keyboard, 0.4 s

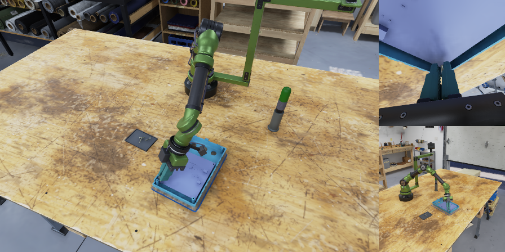R -97 670 421, -41 89 -21, 41 -3 -91, 8. Camera 1481, -1 72 70, 100 2 0

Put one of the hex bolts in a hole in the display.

> a1 f1 s1 x2
